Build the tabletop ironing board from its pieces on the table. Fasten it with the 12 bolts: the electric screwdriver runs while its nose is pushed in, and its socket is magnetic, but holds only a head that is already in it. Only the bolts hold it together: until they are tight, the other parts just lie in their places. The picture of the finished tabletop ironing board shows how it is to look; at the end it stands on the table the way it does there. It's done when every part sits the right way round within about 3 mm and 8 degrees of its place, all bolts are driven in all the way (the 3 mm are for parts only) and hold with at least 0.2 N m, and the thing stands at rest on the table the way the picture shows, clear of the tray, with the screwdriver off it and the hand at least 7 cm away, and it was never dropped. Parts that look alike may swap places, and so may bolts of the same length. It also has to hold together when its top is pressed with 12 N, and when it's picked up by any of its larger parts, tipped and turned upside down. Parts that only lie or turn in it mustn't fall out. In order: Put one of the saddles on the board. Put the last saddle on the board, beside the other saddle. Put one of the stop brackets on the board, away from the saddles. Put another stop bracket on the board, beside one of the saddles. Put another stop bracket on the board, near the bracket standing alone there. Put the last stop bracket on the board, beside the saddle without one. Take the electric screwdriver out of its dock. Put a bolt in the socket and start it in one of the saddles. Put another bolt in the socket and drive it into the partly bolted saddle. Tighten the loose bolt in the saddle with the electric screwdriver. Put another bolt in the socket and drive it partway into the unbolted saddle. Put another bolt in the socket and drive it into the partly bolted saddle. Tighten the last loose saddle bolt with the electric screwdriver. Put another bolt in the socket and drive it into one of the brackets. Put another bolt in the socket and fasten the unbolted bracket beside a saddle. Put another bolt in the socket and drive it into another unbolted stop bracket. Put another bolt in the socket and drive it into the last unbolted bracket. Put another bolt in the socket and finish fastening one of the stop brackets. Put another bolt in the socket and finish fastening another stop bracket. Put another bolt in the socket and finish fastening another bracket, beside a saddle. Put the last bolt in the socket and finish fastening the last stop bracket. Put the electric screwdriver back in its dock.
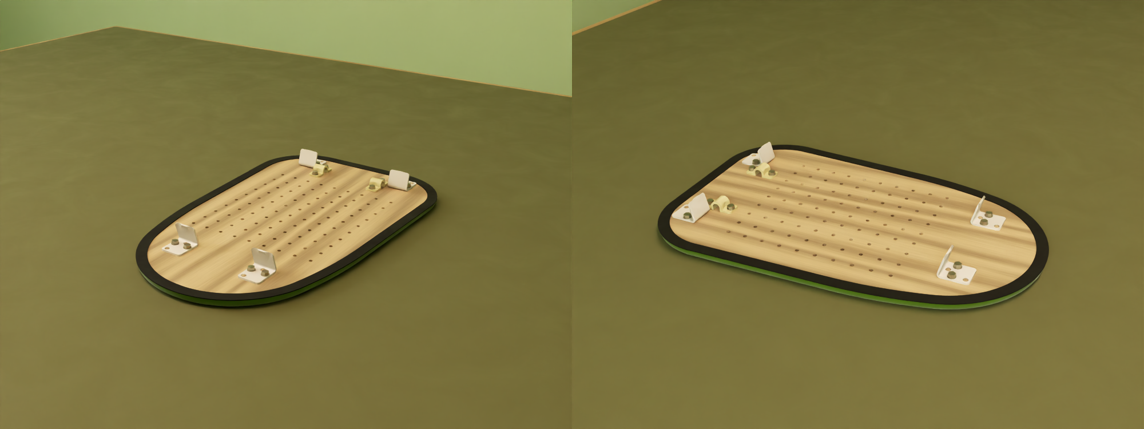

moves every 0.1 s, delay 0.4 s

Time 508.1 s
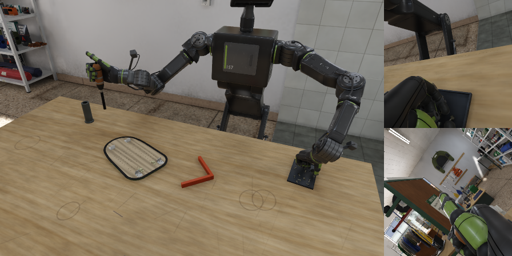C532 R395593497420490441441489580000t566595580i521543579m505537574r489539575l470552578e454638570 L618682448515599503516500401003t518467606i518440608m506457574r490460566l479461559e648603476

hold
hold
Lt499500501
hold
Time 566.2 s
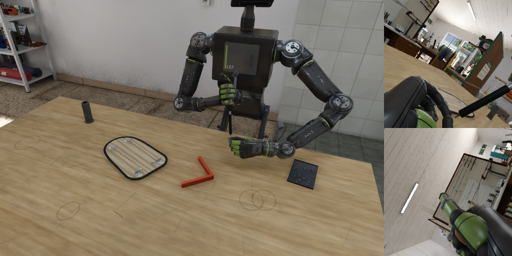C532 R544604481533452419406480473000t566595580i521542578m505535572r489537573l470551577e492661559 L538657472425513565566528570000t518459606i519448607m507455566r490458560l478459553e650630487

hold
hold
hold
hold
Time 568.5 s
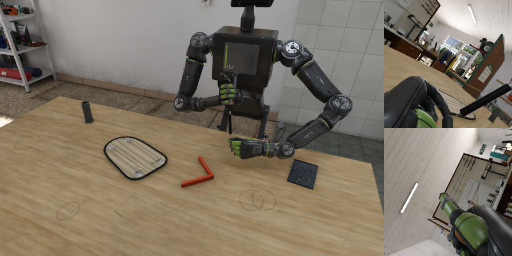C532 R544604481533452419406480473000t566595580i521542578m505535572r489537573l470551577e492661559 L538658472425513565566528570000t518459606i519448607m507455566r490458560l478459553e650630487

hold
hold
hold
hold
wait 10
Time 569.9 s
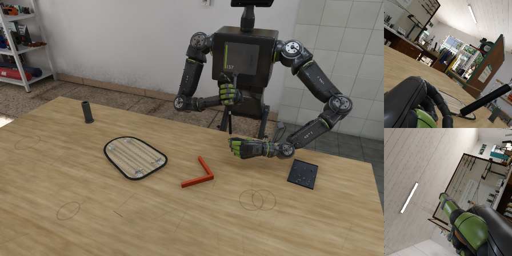C532 R544604481533452419406480473000t566595580i521542578m505535572r489537573l470551577e492661559 L538658472425513565566528570000t518459606i519448607m507455566r490458560l478459553e650630487

hold
hold
hold
hold
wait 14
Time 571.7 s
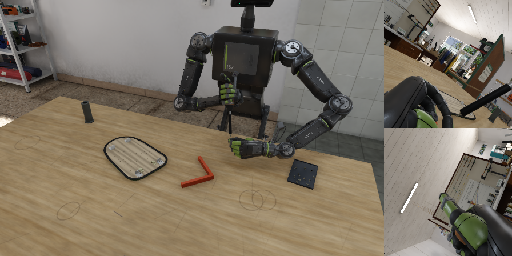C532 R544604481533452419406480473000t566595580i521542578m505535572r489537573l470551577e492661559 L538658472425513565566528570000t518459606i519448607m507455566r490458560l478459553e650630487

hold
hold
hold
hold
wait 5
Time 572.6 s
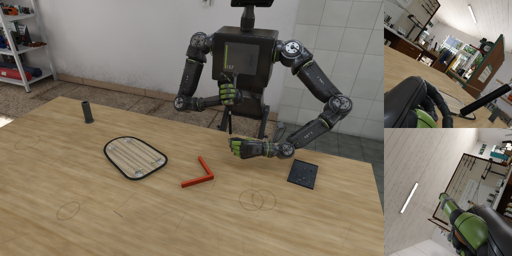C532 R544604481533452419406480473000t566595580i521542578m505535572r489537573l470551577e492661559 L538658472425513565566528570000t518459606i519448607m507455566r490458560l478459553e650630487

hold
hold
hold
hold
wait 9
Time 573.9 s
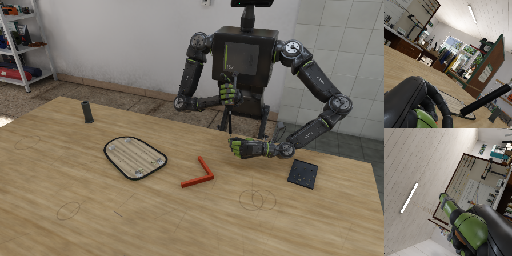C532 R544604481533452419406480473000t566595580i521542578m505535572r489537573l470551577e492661559 L538658472425513565566528570000t518459606i519448607m507455566r490458560l478459553e650630487

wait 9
R498493503 L501501499498500500500t500499500i499500500m500501501r500501501l501501501
R496485505 L504504495496500499500t500503500i500496500m500500502r500500502l501502503
R485486498502501500500 L512504488490501498500t500506501i499493501m500502505r500500502l500500503
R469495486505502501500 L522501482483501498500t500507501i499493501m500502505r500500502l500500503
R459503478506502501500l501499499 L527499478479502497500r500500502l500500503
R456507475506502501500e469488503 L527498478478502497500m499500502r500500502l500500502
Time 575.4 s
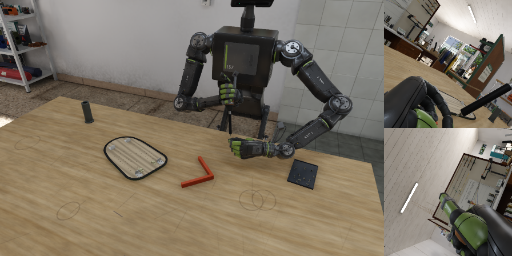C532 R543603481533452419406480473000t566595580i521542578m505535572r489537573l470551577e492661559 L539658471425514565566529569000t518459606i519447607m507456567r490459560l479460554e650630487

R456508474507502501500 L522499483482502498500r500500502l500500502
R457508474507502501500m500501495 L516499489487501498500m500499501
R457508475507503501500l500499499 L509499494492500499500m500499501r500501501l500501501
R456508477507503501500e477485503 L504498498m500499501r500501501
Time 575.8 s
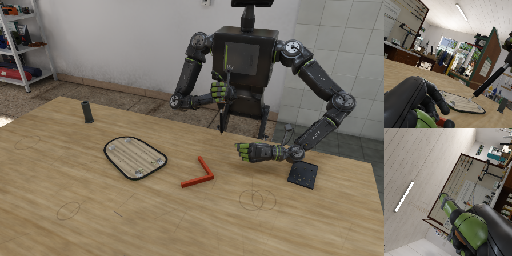C532 R530602474532458415405482474000t566595580i521542578m505535572r489537573l471551577e481657561 L548660462427532560568544559002t518466607i518440608m507458572r490458563l479460558e654625486

R456507477507503501500r500500496 Lm500499501
R457506476507503501500 Lr500501501
R458506475507503501500
R458506476507502501500e483483498
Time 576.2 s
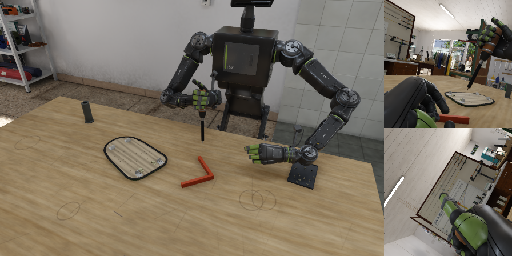C532 R511606463529467410405483475000t566595580i521542578m505535571r489536573l471550577e471651563 L554660457428543555569552550003t518466607i518440608m506457573r490459565l478461560e655623486

R456507476508502501500
R455507475508503501500
R456508474507503501500
R458508473507503501500
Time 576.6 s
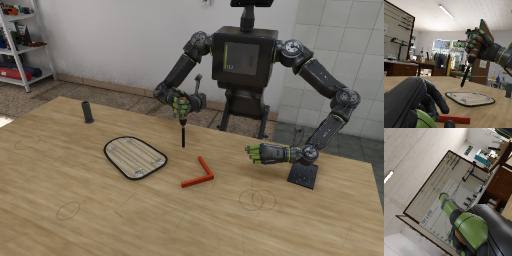C532 R492610452526476407404484477000t566595580i521541578m505535571r489536573l471550577e463645563 L554660457428543555569552550003t518466607i518440608m506456574r490460566l478461560e655623486

R460510474507503501500
R463513476507502501500
R473518484506502501500
R488522494e502501497
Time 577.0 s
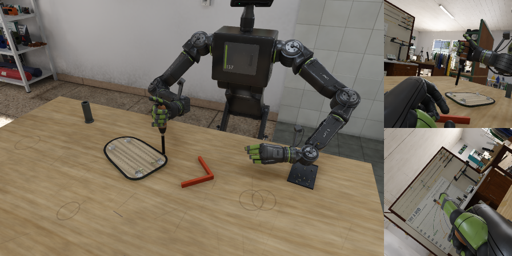C532 R472614441523485404403486479000t566595580i521541578m505535571r489536573l471550577e459639560 L554660457428543555569552550003t518466607i518440608m506456574r490460566l478461560e655623486

R499519500
R501510501
R500504501 L500499501
R500503501501500500500
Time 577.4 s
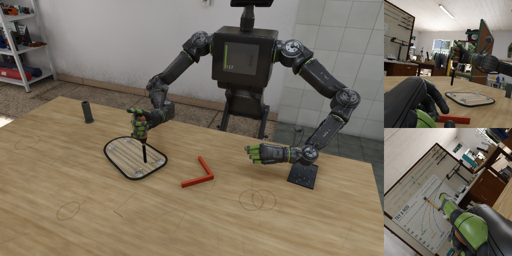C532 R458622432520493402403487481000t566595580i521541578m505535571r489536573l471550577e459637557 L554660457428543555569552550003t518466607i518440608m506456574r490460566l478461560e655623486

R500502501
hold
hold
hold
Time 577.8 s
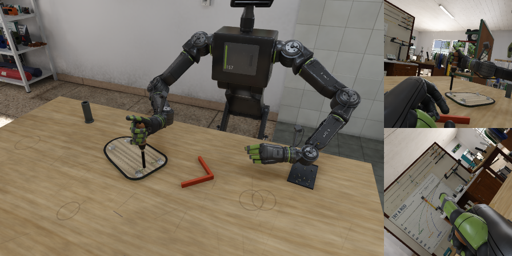C532 R458627432520493402403487481000t566595580i521541578m505535571r489536573l471550577e460638557 L554660457428543555569552550003t518466607i518440608m506456574r490460566l478461560e655623486

hold
hold
hold
hold
hold
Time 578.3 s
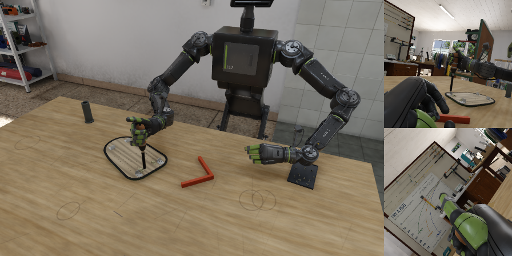C532 R458627432520494402403487481000t566595580i521541578m505535571r489536573l471550577e460638557 L554660457428543555569552550003t518466607i518440608m506456574r490460566l478461560e655623486

hold
hold
hold
hold
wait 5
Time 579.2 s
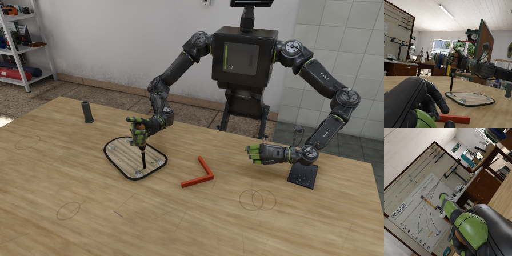C532 R458627432520494402403487481000t566595580i521541578m505535571r489536573l471550577e460638557 L554660457428543555569552550003t518466607i518440608m506456574r490460566l478461560e655623486

hold
hold
hold
hold
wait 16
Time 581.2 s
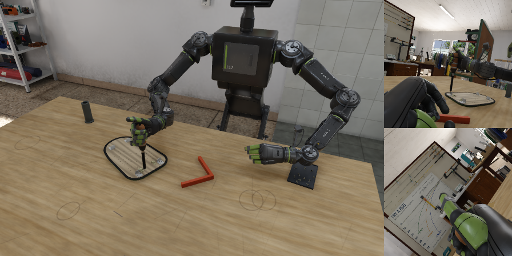C532 R458627432520494402403487481000t566595580i521541578m505535571r489536573l471550577e460638557 L554660457428543555569552550003t518466607i518440608m506456574r490460566l478461560e655623486

hold
hold
hold
hold
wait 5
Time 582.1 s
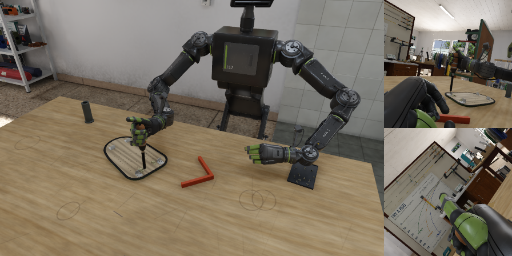C532 R458627432520494402403487481000t566595580i521541578m505535571r489536573l471550577e460638557 L554660457428543555569552550003t518466607i518440608m506456574r490460566l478461560e655623486

hold
hold
hold
hold
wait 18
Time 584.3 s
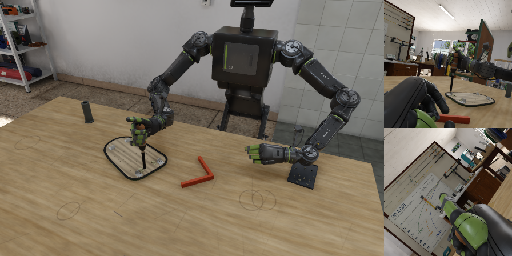C532 R458627432520494402403487481000t566595580i521541578m505535571r489536573l471550577e460638557 L554660457428543555569552550003t518466607i518440608m506456574r490460566l478461560e655623486

hold
hold
hold
hold
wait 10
